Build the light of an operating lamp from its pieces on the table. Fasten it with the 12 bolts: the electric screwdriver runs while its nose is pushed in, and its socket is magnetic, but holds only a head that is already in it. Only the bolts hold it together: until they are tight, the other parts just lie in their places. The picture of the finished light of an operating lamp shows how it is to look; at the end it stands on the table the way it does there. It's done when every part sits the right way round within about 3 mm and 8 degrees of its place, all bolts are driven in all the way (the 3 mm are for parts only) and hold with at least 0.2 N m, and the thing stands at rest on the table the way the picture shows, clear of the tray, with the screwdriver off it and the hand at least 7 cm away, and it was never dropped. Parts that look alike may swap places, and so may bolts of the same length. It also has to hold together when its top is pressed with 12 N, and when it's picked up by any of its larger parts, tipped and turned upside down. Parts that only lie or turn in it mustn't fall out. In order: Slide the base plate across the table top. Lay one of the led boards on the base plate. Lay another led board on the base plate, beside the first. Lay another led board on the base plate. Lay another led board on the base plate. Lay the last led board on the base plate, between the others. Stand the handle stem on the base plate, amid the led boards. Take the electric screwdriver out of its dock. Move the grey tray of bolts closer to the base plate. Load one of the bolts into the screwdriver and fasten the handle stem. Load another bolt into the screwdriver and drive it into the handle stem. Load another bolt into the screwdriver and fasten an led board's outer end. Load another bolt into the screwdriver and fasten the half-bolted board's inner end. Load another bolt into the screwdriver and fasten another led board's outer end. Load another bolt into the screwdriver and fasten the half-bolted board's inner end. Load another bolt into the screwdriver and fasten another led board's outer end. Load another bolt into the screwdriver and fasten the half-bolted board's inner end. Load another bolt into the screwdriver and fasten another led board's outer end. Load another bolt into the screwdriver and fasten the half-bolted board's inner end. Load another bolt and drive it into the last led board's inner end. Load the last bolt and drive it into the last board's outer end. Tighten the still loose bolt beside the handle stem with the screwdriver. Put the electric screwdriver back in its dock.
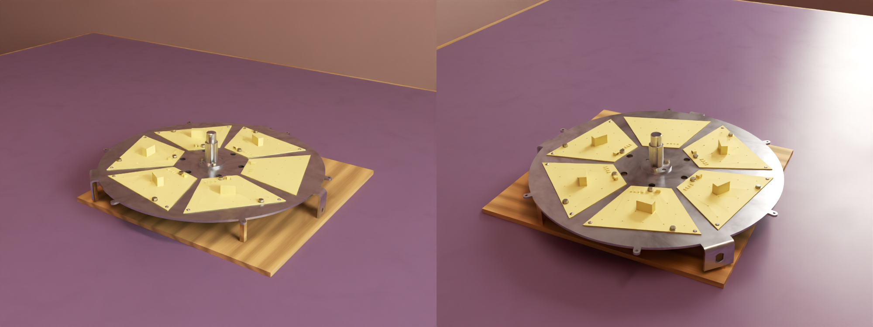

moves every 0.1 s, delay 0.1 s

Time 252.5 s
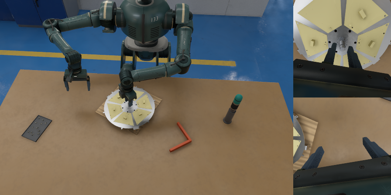C553 R397763457493598481400492498110e364710531 L473776444501600500555500416030e544721468

R459501471492512501500 L501499500
R459501470491511501500 L501494500
R458502470491511501500 L501488499500500500528
R457502470491511500500e502499495 L504482499500496500500
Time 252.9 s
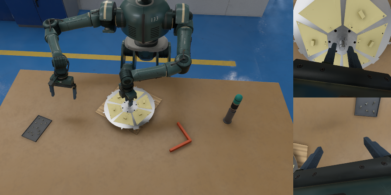C553 R379764445488595472402492516110e364711531 L473774444501600500555500416030e545719468

R457502470491511499500 L510477499500490500500e511491498
R458502471491511499500e503501490 L521478498500481500500
R459503471492511499500 L533483495500473500500
R463499472492510499500 L541483493500466500500
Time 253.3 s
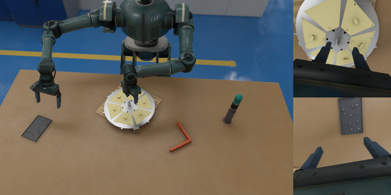C553 R360765432484591463406497533110e366711527 L482764443500600500575500433058e553715467

R467501476492508499500 L545487493500460500500
R475500481493506500500 L546487493500458499500
R484500488496504500500 L546488495500458499500
R493500493498502500500 L545489495500458500500
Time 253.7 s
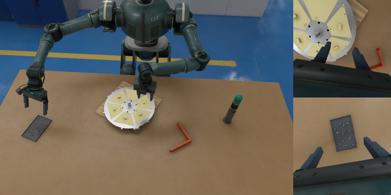C553 R349765425481588457409501542110e368713522 L502759440501600499599499487058e571714469

R498500497499501500500 L546489495500458500500
L547489495501458500500
R500500500 L547489494501458500500
L546489494500458499500
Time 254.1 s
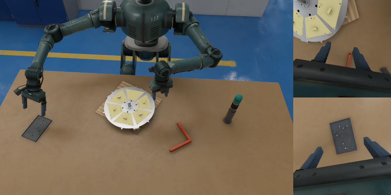C553 R348765424480588456409501542110e368713522 L523754439500600500588500548058e587713475

L546488493500458499500
L546487493500458500500e529490517
Re499498500 L546488494500458500500
L546488495500458499500e525490519
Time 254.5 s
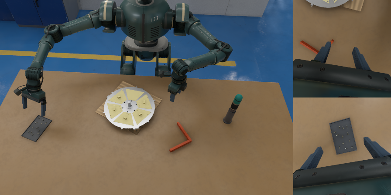C553 R348766424480588456409501542110e368713522 L543749437501600500543500590058e599710482

Re500498500 L547488494500458499500
L547488494500458500500e521492519
Re500505500 L546489494500458500500
L546486493500458499500e515492516
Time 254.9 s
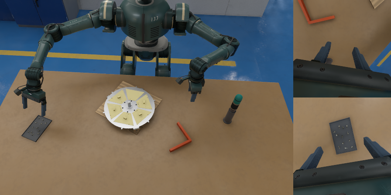C553 R348765424480588456409501542110e368711522 L562743435500600501482499598058e608707490

Re500504500 L546487494500458499500
L546486493499458500500e512492514
L547489494500459500500
L547487493500459500500
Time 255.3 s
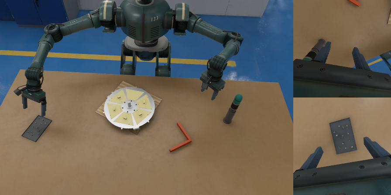C553 R348765424480588456409501542110e368712522 L582738433500600501428499569058e613705496

L547489494500458499500
L546489494500458499500
L546488494500459500500
L542489494500462500500
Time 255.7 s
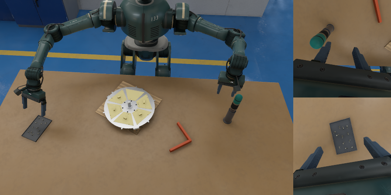C553 R348765424480588456409501542110e368712522 L601733430499600501401499514058e615703498

L536492495500467499500
L526496495500476499500
L516498496499486499500
L507499498499493499500
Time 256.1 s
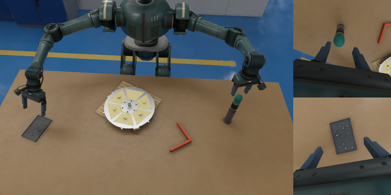C553 R348765424480588456409501542110e368712522 L612731428499600501403499477058e614701497

hold
L501500500500500500500
hold
hold
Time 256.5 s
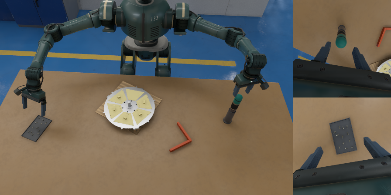C553 R348765424480588456409501542110e368712522 L613731428499600500403500474058e614701497

L499500500
hold
hold
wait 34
R500502499 L500503500
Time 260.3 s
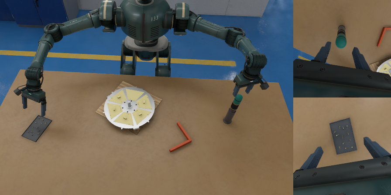C553 R348765424480588456409501542110e368712522 L613731428500600500403500475058e614701497

R499509496 L501509500
R497517492 L502518501
R495526487500499500500 L502527501
R493531485 L501534500
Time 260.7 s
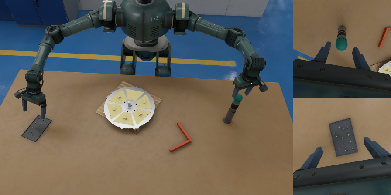C553 R347772421481588456409501542110e370714518 L613738428500600500403500475058e616704499

R492533484500499501500 L501536499
R493531485500499501500 L501535500
R495527489500499500500 L500530500
R497523493 L500524500
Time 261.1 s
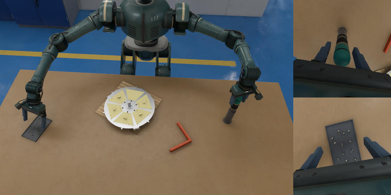C553 R344785415481588456409501541110e377721508 L613752428500600500403500475058e617709501

R498519497 L500515500
R500514499 L500508500
R501510500 L500504501
R501507499 L501503501
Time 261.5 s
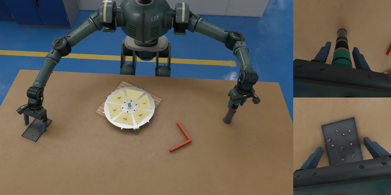C553 R344792414481588456409501540110e380724506 L613757428500600500403500475058e617710501

hold
hold
R500500500500500500476 L500502500500500500464
R500500500
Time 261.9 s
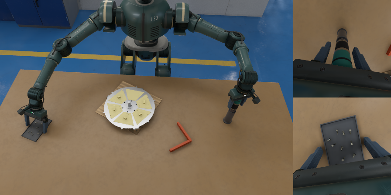C553 R344793414481588456409501540105e380725505 L613757428499600500403499475055e618710501

hold
hold
hold
hold
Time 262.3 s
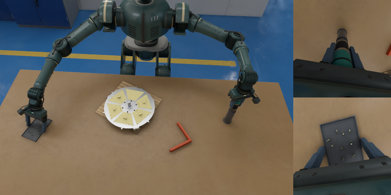C553 R344793414481588456409501541096e380725505 L613757428499600500403499475036e618710502

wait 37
R501499499 L501500500
R501496499 L501496500
R501492499 L500488500
R501485499 L500476500
R502478500499499501500 L500466501500500500500
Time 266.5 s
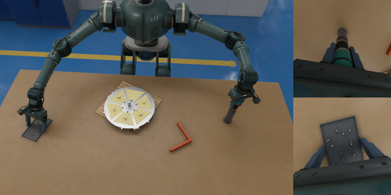C553 R344792414482588457409501540096e380724505 L613754428500600500403500475036e617709501

R506473503499496501500 L500460501
R515475506499492500500 L499458501
R525479508499487500500 L498458501
R536484511500482500500 L494461503
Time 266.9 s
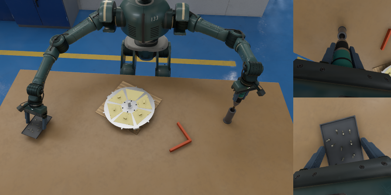C553 R349783415485588455405500533096e374719512 L613737428500600501403500475036e616703498

R545486513500477500500 L485469504e497486498
R550486514499475499500 L475479507e500485502
R552487515499475499500 L465488511500499500500e503488505
R552488515500475500500 L457495513
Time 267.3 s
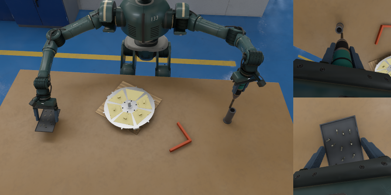C553 R368779420500588452400500500096e369717521 L605726430500600500403500475036e615698499

R553487514500474500500 L452499514500499500500e501494502
R553489515500474500500 L451501514
R552488514499474499500 L451499514500499501500
R552488515499475499500 L451499515e494497493
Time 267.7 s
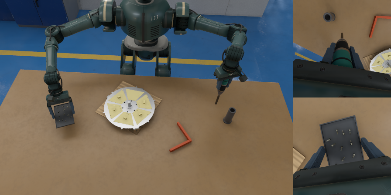C553 R390775426517588456407500463096e368716523 L585726436500600500404500473036e615697498

R552487514499475499500 L450499516500499501500
R552486515500475500500 L450498516e490489491
R551485515500474500500e504498489 L450498515500499501500
R550487517499474499500 L450498515501498500500
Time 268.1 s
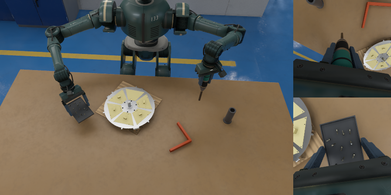C553 R412771432532588466427500431096e369716520 L564726442500600500404500472036e611693494

R549487518499475499500 L449499515
R549489518500475500500 L449499515500499500500e480491481
R549488517500475500500 L449499514
R547488516500476499500 L449499513500499501500
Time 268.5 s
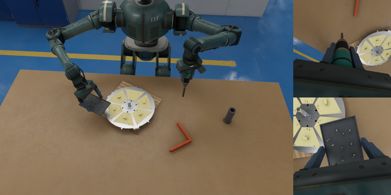C553 R433767439543588480458500409096e373716513 L542726448500600501405500470036e602690486

R541489514500478499500 L450500513
R533490511500482500500 L451499514
R523492509499488500500 L450500514500499500500
R513495506499493499500 L449500514e463490484
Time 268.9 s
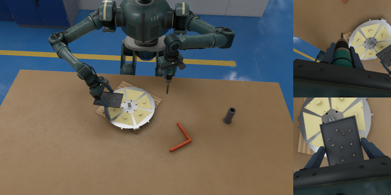C553 R450764444546588494487501401096e378717506 L521726454500600501405500469036e588688477

R505496503 L450500515500499500500
L453499514
L459499513500499501500
L467499511
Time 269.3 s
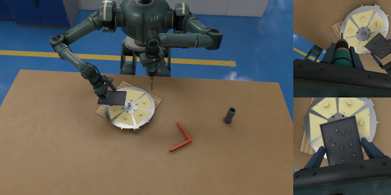C553 R453763445547588496491500400096e378717505 L500727460500600501405500467036e571684472

L477499508
L486499504
L494498502
hold
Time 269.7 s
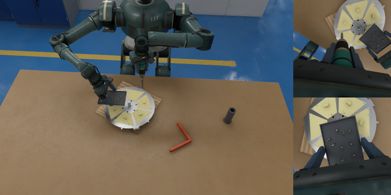C553 R453763445547588496491500400096e378717505 L491727462499600501406500467036e565683471

hold
hold
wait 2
B499500494
B498500482
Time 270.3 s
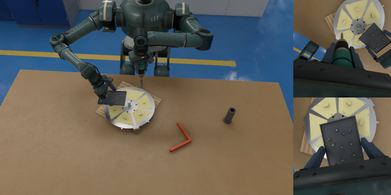C553 R452763445547588495490500400096e378717506 L490727462499600501405499467036e565683471

B497499467
B496498454
B495498442
B494499433
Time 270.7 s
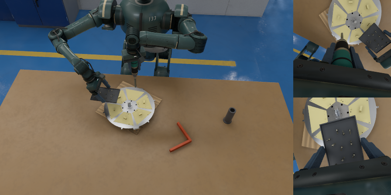C553 R437763453546588489478500403096e371717523 L477727466499600501402500480036e552683464

B493499428
B493498426
B493498427
B494498432
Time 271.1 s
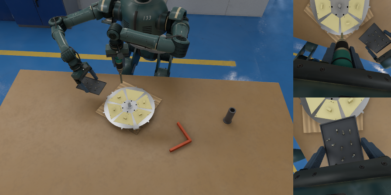C553 R415763472543588479457500410096e366717554 L457727475500600501400500502036e530683458

B495499440
B496499450
L501499500 B496499462
B497499476
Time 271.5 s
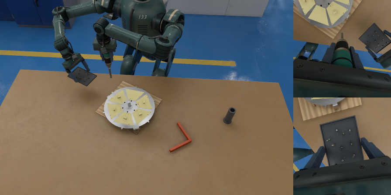C553 R402763488539588473444500417096e366717577 L444727485500600501401500517036e513683456

hold
R500497500
hold
hold
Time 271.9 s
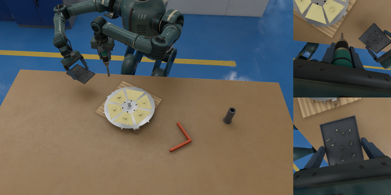C553 R401763489539588473442500418096e366717579 L443727486500600501402500518036e512683456

hold
hold
hold
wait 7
R500499501
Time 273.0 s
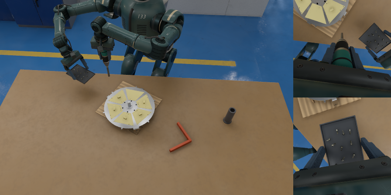C553 R401763489539588473442500418096e366717579 L443727486500600501402500518036e511683456

R500504501
R500512501 L501498500
R500521501 L500497500
R500529501
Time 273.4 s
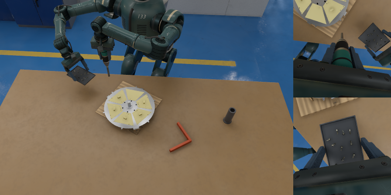C553 R401769490539588472442500418096e367719579 L443726486500600501402500518036e511683456

R500534501 L500498500
R501534501 L501499500499499501500
R501528501
R500522500500500500500 L501498500500500500500
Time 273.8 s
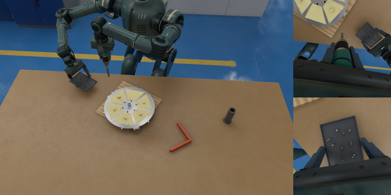C553 R401784490539588473442500418096e368726579 L443726485499600501402499518036e512683456

R499518500
R499513500 L500499501
R500508501
R500504500
